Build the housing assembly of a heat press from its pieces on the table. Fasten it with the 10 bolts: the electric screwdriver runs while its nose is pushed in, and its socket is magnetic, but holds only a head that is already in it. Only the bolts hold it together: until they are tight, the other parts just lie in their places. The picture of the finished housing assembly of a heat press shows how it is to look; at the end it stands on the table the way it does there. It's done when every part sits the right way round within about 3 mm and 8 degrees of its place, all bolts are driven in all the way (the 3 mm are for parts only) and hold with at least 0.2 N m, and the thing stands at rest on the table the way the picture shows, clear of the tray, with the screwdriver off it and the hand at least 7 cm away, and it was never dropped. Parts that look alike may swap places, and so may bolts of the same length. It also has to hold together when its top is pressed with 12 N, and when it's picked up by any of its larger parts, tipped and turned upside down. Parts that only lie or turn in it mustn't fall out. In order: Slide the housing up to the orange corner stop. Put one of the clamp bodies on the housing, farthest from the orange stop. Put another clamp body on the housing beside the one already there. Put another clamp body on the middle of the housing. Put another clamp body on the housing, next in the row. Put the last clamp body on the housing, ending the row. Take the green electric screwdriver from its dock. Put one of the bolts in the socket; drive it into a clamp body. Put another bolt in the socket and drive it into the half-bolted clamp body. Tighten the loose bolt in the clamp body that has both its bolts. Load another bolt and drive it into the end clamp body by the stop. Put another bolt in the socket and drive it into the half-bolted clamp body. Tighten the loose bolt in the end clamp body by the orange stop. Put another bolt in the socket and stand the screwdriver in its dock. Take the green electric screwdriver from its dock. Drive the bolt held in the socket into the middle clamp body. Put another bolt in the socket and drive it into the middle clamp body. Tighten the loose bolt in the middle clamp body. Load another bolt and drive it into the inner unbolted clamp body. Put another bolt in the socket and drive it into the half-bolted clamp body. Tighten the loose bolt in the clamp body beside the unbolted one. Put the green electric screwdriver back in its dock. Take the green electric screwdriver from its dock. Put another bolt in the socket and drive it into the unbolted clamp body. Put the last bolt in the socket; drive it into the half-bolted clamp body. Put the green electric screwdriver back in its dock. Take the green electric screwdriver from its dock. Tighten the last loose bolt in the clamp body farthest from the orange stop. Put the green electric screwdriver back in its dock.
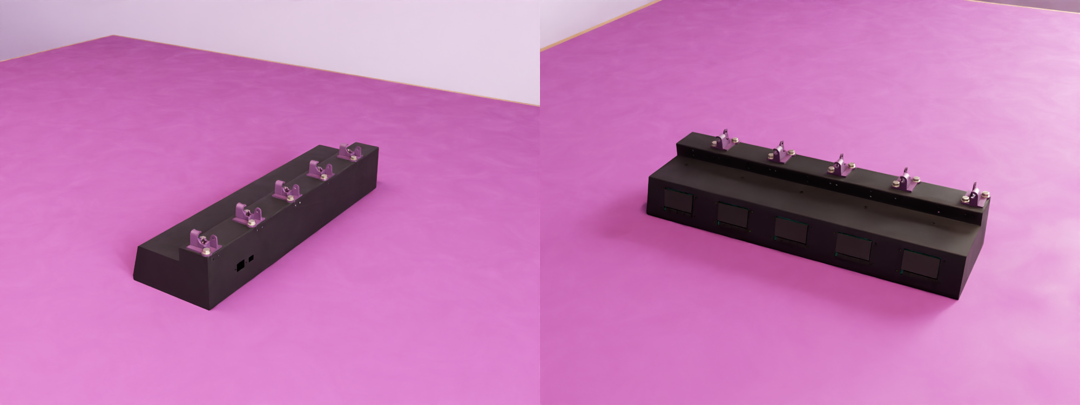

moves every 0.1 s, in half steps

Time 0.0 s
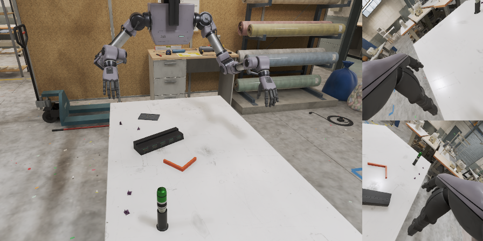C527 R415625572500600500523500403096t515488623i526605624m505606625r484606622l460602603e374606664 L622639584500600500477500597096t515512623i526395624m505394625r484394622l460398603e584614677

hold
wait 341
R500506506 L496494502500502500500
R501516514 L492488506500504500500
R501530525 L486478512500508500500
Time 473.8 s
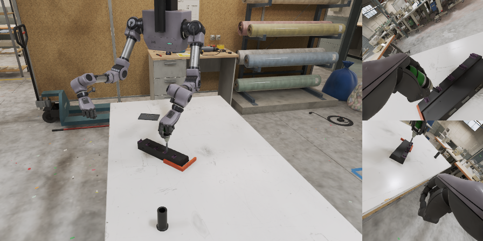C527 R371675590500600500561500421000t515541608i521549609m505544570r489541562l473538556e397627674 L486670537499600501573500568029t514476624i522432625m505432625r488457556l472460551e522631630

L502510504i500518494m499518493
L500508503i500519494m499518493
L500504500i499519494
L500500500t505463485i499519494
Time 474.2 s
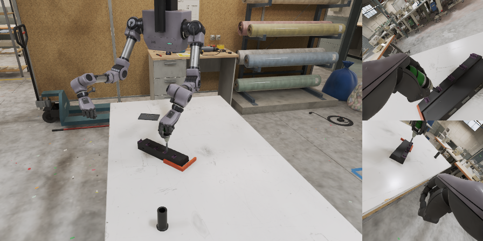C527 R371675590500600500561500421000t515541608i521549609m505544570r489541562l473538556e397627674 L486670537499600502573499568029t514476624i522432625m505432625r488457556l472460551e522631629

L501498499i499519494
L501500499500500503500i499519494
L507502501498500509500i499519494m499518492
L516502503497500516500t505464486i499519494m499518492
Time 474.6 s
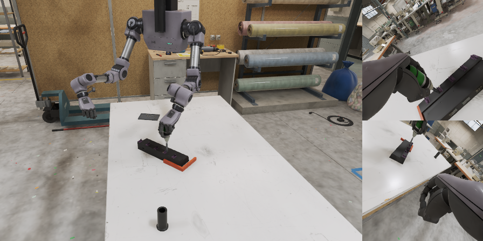C527 R370675590500600500561500421000t515541608i521549609m505544570r489541562l473538556e397627674 L486669537497600501574501568029t514475624i522432625m505432625r488457556l472460551e523631629

L523504504497500521500t505465487i500518494m499518493
L527506503497500524500t505466488i500518495m499517493
L529508504496500526500t505467488i500517495m499517493
L529510507494500527500t505468489i500517495m499516494
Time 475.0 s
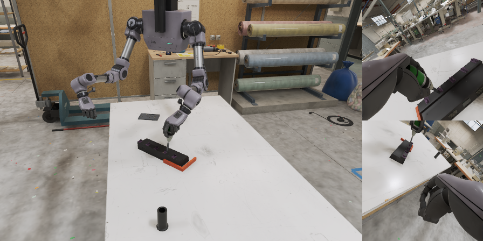C527 R371675590500600500561500421000t515541608i521549609m505544570r489541562l473538556e397627674 L491669537481598499572515567029t515475624i522431625m505432625r488457556l472460551e535632631

L529510507496498529500t504469489i500517495m499516494
L527510506496498526500t504468488i500518494m499517493
L523510504497500521500t504467488i500518494m499517493
L516508506498500517500t504465487i500519494m499518493
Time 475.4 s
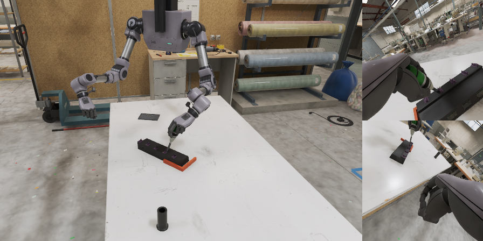C527 R371675590500600500561500421000t515541608i521549609m505544570r489541562l473538556e397627674 L496670538464593496568530567029t515475624i522432625m505432625r488457556l472460551e548631634

L509504505t505464486i499519494m499519492
L503500503i499519494m499519492
L503492500499500501500i499519494m499518492
L506484500t504465486i500519494
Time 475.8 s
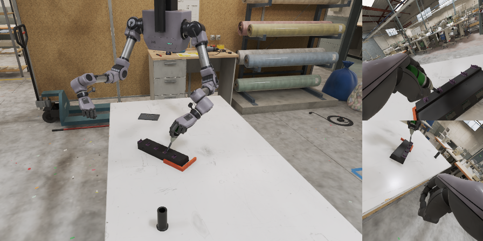C527 R370675590500600500561500421000t515541608i521549609m505544570r489541562l473538556e397627674 L497670539460591495567533567029t515476624i522432625m505432625r488457556l472460551e551630635

L510480498t504466487i500518494m499517493
L510482498t504468489i500517495m499516494
L506490500t503469489i500516495m499516494
Li500516495m499515494
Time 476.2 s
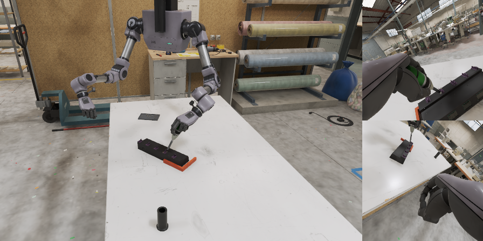C527 R371675590500600500561500421000t515541608i521549609m505544570r489541562l473538556e397627674 L499667539460591495567533567029t515476624i522432625m505432625r488457556l472460551e553629635

Lt503470490i500515495m499515494
Lt503471490i500515495m499514494
Lt503471491i500515496m499514495
Lt503470490i500515496m499514494
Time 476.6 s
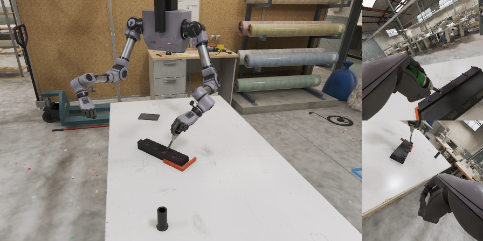C527 R371675590500600500561500421000t515541608i521549609m505544570r489541562l473538556e397627674 L498667539460591495567533567029t515476624i522432625m505432625r488457556l472460551e553629635

Lt504469489i500516496m499515494
Li500515495m499515494
Li500515495m499515494
Lt504467488i500517495m499516494
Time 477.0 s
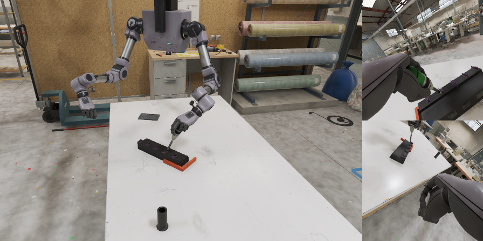C527 R371675590500600500561500421000t515541608i521549609m505544570r489541562l473538556e397627674 L498667539460591495567533567029t515476624i522432625m505433625r488457556l472460551e553629635

Lt504465487i500517495m499517493
Lt504464486i500518495m499517493
Li500518494m499517493
Li500518495m499517493
Lt505465487i500517495m499517493
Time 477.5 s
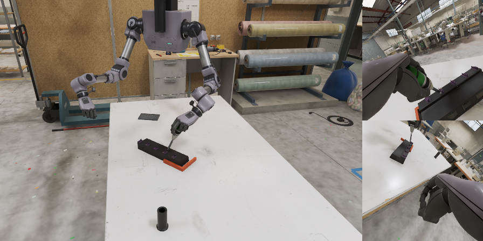C527 R371675590500600500561500421000t515541608i521549609m505544570r489541562l473538556e397627674 L498667539460591495567533567029t514476624i522432625m505432625r488457556l472460551e553629635

Lt505466488i500517495m499516493
Lt505468489i500516495m499516494
Lt504470489i500515495m499515494
Lt504471491i500514496m499514495
Li500514496m499513495
Lt504471490i500514496m499514495
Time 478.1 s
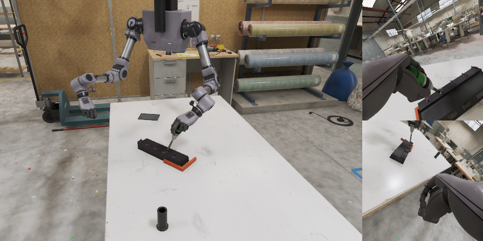C527 R371675590500600500561500421000t515541608i521549609m505544570r489541562l473538556e397627674 L498667539460591495567533567029t515476624i522432625m505433625r488457556l472460551e553629635

Li500514496m499513495
Lt504470490i500514496m499514495
Lt504465487i500517495m499516493
Li500518495m499517493
Li500518495m499517493
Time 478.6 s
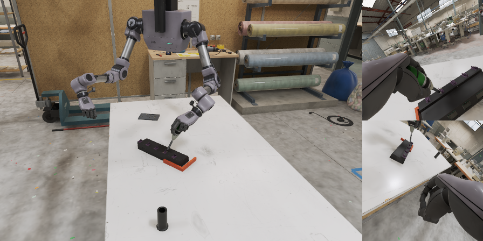C527 R371675590500600500561500421000t515541608i521549609m505544570r489541562l473538556e397627674 L498667539460591495567533567029t515476624i522432625m505433625r488457556l472460551e553629635

Li500517495m499517493
Lt504466488i500517495m499516494
Lt504468489i500516495m499515494
Lt504469489i500515495m499515494
Lt503471490i500514495m499514494
Lt503472491i500513496m499513495
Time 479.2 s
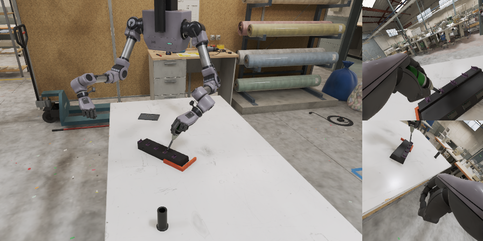C527 R371675590500600500561500421000t515541608i521549609m505544570r489541562l473538556e397627674 L498667539460591495567533567029t515476624i522432625m505433625r488457556l472460551e553629635

Lt503469489i500515495m499514494
Lt504466487i500516495m499516493
Lt504465487i500517495m499516493
Li500517495m499516493
Lt504466487i500516495m499516493
Lt504467488i500516495m499515494
Lt504468489i500516496m499515494
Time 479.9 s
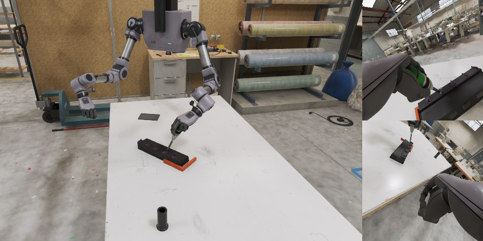C527 R371675590500600500561500421000t515541608i521549609m505544570r489541562l473538556e397627674 L498667539460591495567533567029t515476624i522432625m505433625r488457556l472460551e553629635

Li500515496m499515494
Lt504469489i500515495m499515494
Lt504470490i500514495m499514494
Lt504471491i500514496m499513495
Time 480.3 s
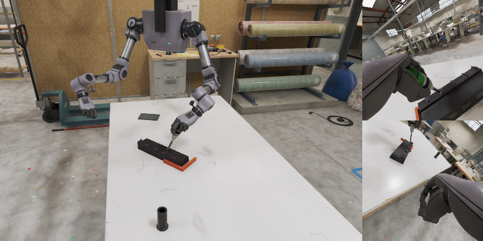C527 R371675590500600500561500421000t515541608i521549609m505544570r489541562l473538556e397627674 L498667539460591495567533567029t515476624i522432625m505433625r488457556l472460551e553629635

Lt504470490i500514496m499514495
Lt503468489i500515496m499514494
Li500515496m499514494
Lt504466487i500517495m499516493
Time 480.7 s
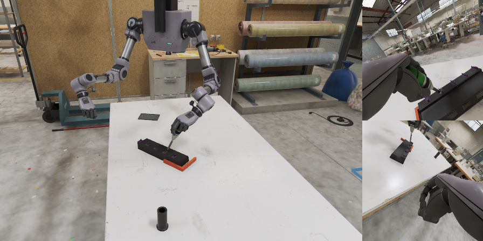C527 R371675590500600500561500421000t515541608i521549609m505544570r489541562l473538556e397627674 L498667539460591495567533567029t514476624i522432625m505433625r488457556l472460551e553629635

Lt504467488i500516495m499516494
Li500516495m499516494
Li500516495m499516494
Lt504468489i500516496m499515494
Lt504469489i500515496m499515494
Lt504470490i500515496m499515494
Lt504471490i500514495m499514494
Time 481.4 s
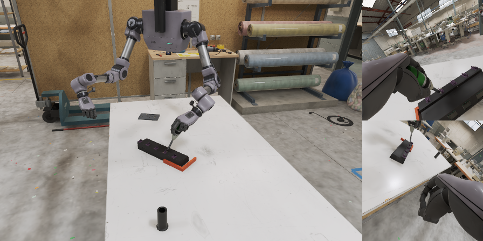C527 R371675590500600500561500421000t515541608i521549609m505544570r489541562l473538556e397627674 L498667539460591495567533567029t515476624i522432626m505433626r488457556l472460551e553629635

Lt504470490i500514496m499514494
Li500515495m499514494
Lt504466487i500516495m499516493
Li500516495m499516493
Lt504465487i500517495m499516493
Li500517495m499516493
Lt504466488i500516495m499516494
Lt504468489i500516496m499515494
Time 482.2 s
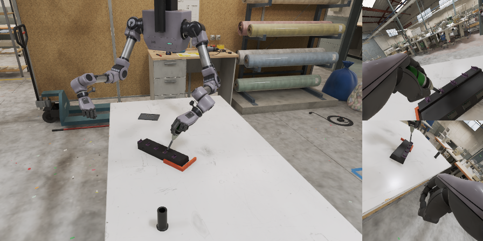C527 R371675590500600500561500421000t515541608i521549609m505544570r489541562l473538556e397627674 L498667539460591495567533567029t515476624i522432625m505433625r488457556l472460551e553629635

Lt504469489i500515496m499515494
Lt503470490i500515496m499514494
Lt503471490i500514495m499514494
Lt503472491i500514496m499513495
Li500513496m499513495
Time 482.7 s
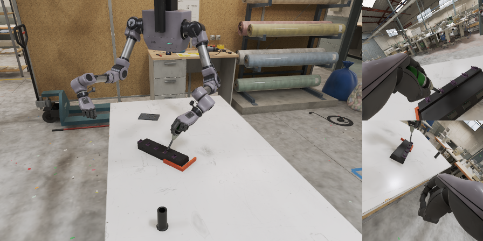C527 R371675590500600500561500421000t515541608i521549609m505544570r489541562l473538556e397627674 L498667539460591495567533567029t515476624i522432625m505433625r488457556l472460551e553629635

Lt503470490i500514496m499514495
Li500514496m499514495
Li500514496m499514494
Li500514496m499514494
Lt504471490i500514496m499514494
Li500514496m499514494
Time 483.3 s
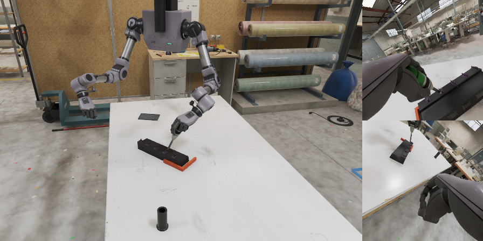C527 R371675590500600500561500421000t515541608i521549609m505544570r489541562l473538556e397627674 L498667539460591495567533567029t514476624i522432625m505433625r488457556l472460551e553629635

Lt504470490i500514496m499514494
Lt504468489i500515496m499515494
Lt504467488i500516495m499515494
Lt504468489i500515496m499515494
Lt504469489i500515495m499515494
Lt504470490i500515496
Li500515496m499514495
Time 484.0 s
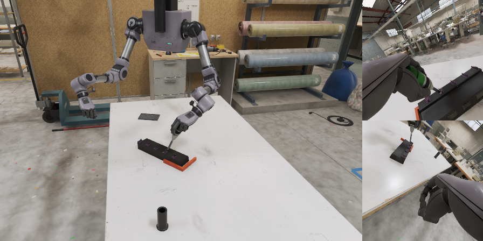C527 R371675590500600500561500421000t515541608i521549609m505544570r489541562l473538556e397627674 L498667539460591495567533567029t515476624i522432625m505433625r488457556l472460551e553629635

Li500514496m499514495
Lt503470490i500514496m499514495
Lt503471490i500514496m499514494
Li500514496m499514494
Lt503470490i500515496m499514494
Lt503468488i500516495m499515493
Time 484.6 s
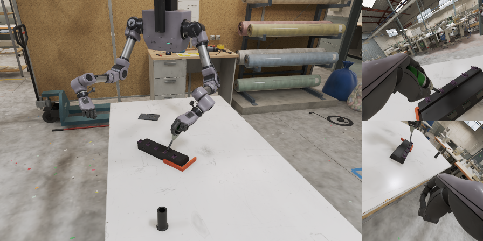C527 R371675590500600500561500421000t515541608i521549609m505544570r489541562l473538556e397627674 L498667539460591495567533567029t515476624i522432625m505433625r488457556l472460551e553629635

Lt503467488i500516495m499516493
Li500516495m499516494
Lt504466487i500517495m499516493
Li500517495m499516493
Li500516495m499516493
Li500516495m499516493
Li500516495m499516493
Lt505468488i500516495m499516493
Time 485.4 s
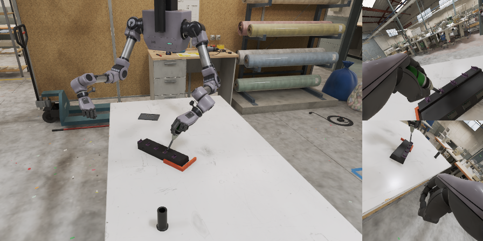C527 R371675590500600500561500421000t515541608i521549609m505544570r489541562l473538556e397627674 L498667539460591495567533567029t514476624i522432625m505432625r488457556l472460551e553629635

Lt504468489i500516496m499515494
L500496500t504469489i500515495m499515494
L496494499501500496500i500515495m499515494
L491492498502500491500t504470490i500515496m499514494
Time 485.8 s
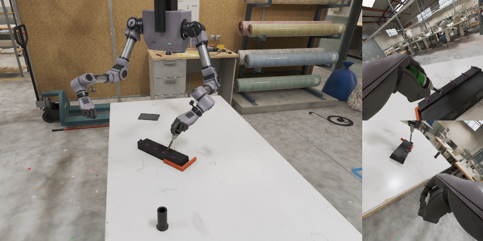C527 R371676590500600500561500421000t515541608i521549609m505544570r489541562l473538556e397627674 L498667539461592495567532567029t515476624i522432625m505433625r488457556l472460551e553630635

L480486498503500484500t504471490i500514496m499514494
L472484499503500476500t504470490i500514496m499514495
L460482494504500471500i500515496m499514495
L451486491506500470500i500515496m499514495
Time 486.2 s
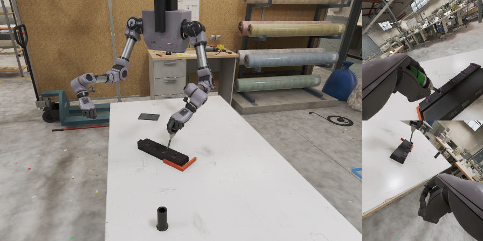C527 R371676590500600500561500421000t515541608i521549609m505544570r489541562l473538556e397627674 L493665539476597498571519568029t515476624i522432625m505432626r488457556l472460551e542631633

L444490487504500469500i500515496m499514494
L443494489503500470500t503471490i500515496m499514494
L451498491503500476500i500514496m499514495
L466500493503500484500t503470490i500515496m499515494
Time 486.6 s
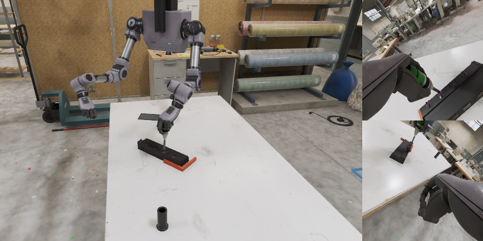C527 R370675590500600500561500421000t515541608i521549609m505544570r489541562l473538556e397627674 L483664537496600501573503568029t515476624i522431626m505432626r488457556l472460551e521630629

L480504495501500490500t503468488i500517495m499516493
L494504497t503467488i500517495m499517493
L499502499i500517495m499517493
Li500517495m499517493
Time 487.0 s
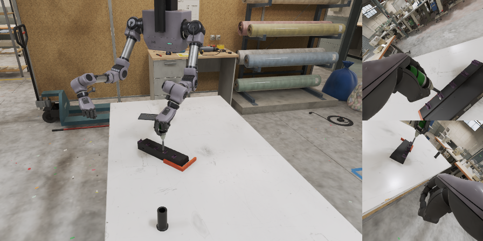C527 R371676590500600500561500421000t515541608i521549609m505544570r489541562l473538556e397627674 L480665536500600501573499568029t514476624i522432626m505432626r488457556l472460551e517629628

Li500517495m499517493
L500498500t504468488i500517495m499516493
Li500516495m499516493
Lt504468489i500516495m499516493
Li500517495m499517493
Lt504467488i500517495m499517493
Lt504468489i500516495m499516493
Lt504470489i500516495m499516493
Lt504471490i500515496m499515494
